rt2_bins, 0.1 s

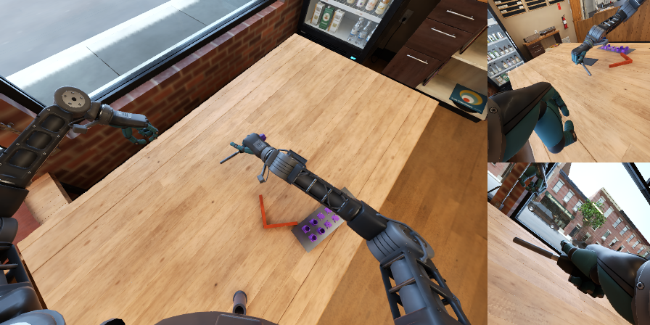R 578 40 83, 39 30 -87, 58 66 48, 0, tips 67 95 79, 21 30 72, 5 27 64, -12 28 61. L 502 400 171, -22 -13 -97, -53 85 0, 3, tips 17 -34 106, 18 -60 108, 7 -44 74, -10 -40 66. Base. Head 7 66. Camera 220 7 709, 41 5 -91, 12 -99 0

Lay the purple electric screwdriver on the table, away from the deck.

0 128 128 112 130 134 122 255 128 128 128 128 128 128 128 128 128 128 128 128 128 128 128 128 128 128 246 128 128 128 128 128 128 128 128 128 128 128 128 128 128 128 128 128
